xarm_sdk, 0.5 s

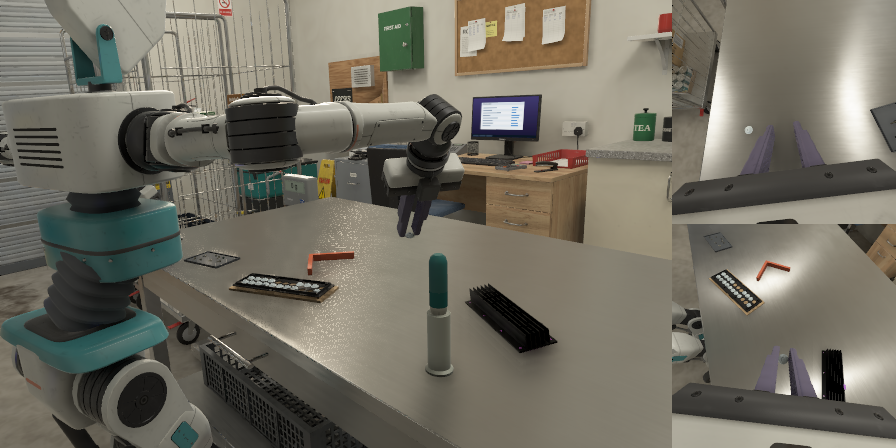R 354 -512 213, 40 43 -81, 73 -68 1, 18. L 517 509 65, 46 -7 -89, -14 -99 0, 36. Base. Camera -490 -983 472, 77 59 -25, 59 -80 -6
right.set_servo_cartesian([354.1, -512.2, 213.2, 179.5, -35.9, 47.5])
right.set_gripper_position(117)
left.set_servo_cartesian([517.1, 509.5, 65.0, 179.9, -27.6, -7.9])
left.set_gripper_position(237)
base.move(0.0, 0.0, 0.0)

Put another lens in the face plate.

right.set_servo_cartesian([370.7, -406.7, 213.0, 180.2, -38.0, 69.9])
right.set_gripper_position(85)
left.set_servo_cartesian([539.2, 579.7, 48.1, 180.4, -25.0, -0.4])
